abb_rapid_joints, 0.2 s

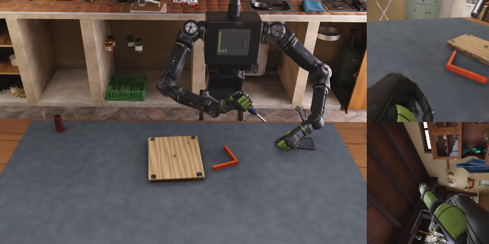R joints 43 26 -68 91 54 40 109, 494 40 386, -14 70 70, 99 12 8, 0, tips 65 95 80, 22 44 71, 5 43 73, -11 40 73, -29 44 71. L joints 32 51 -56 75 127 -46 -32, 449 204 50, -31 -65 -69, -89 45 -2, 0, tips 18 -40 106, 19 -53 108, 6 -43 70, -10 -41 63, -22 -40 57. Torso joints 471. Base. Camera 1916 -252 1201, -82 0 -57, 0 100 1
T_ROB_R: MoveAbsJ [42.6,25.5,-68.2,90.5,54.0,39.7,109.3], vmax, fine, tool0;
T_ROB_R: g_MoveTo 0.0;
T_ROB_R: Set_thumb [65.2,95.1,79.9];
T_ROB_R: Set_index [22.3,44.4,70.8];
T_ROB_R: Set_middle [5.0,43.2,72.6];
T_ROB_R: Set_ring [-11.2,40.5,72.7];
T_ROB_R: Set_little [-28.9,44.4,70.7];
T_ROB_L: MoveAbsJ [32.0,51.3,-56.3,74.9,126.9,-45.8,-32.2], vmax, fine, tool0;
T_ROB_L: g_MoveTo 0.0;
T_ROB_L: Set_thumb [17.7,-39.7,105.9];
T_ROB_L: Set_index [19.2,-52.8,107.8];
T_ROB_L: Set_middle [6.3,-43.1,69.9];
T_ROB_L: Set_ring [-10.3,-40.8,62.5];
T_ROB_L: Set_little [-21.5,-39.6,56.6];
Set_torso [471.3];
Set_base [0.0,0.0,0.0];

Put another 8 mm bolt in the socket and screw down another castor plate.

T_ROB_R: MoveAbsJ [42.6,25.5,-68.1,90.7,54.1,39.6,109.2], vmax, fine, tool0;
T_ROB_R: Set_thumb [64.4,95.4,79.3];
T_ROB_R: Set_index [22.3,44.4,67.0];
T_ROB_R: Set_middle [5.0,43.3,67.6];
T_ROB_R: Set_ring [-11.5,41.4,68.2];
T_ROB_R: Set_little [-28.9,43.9,68.8];
T_ROB_L: MoveAbsJ [29.1,52.1,-54.8,77.4,128.5,-40.9,-30.0], vmax, fine, tool0;
T_ROB_L: Set_thumb [17.9,-40.5,105.4];
T_ROB_L: Set_index [19.3,-52.5,107.1];
T_ROB_L: Set_ring [-10.4,-41.0,62.3];
T_ROB_L: Set_little [-21.2,-39.5,56.6];
Set_base [-0.1,0.0,0.0];
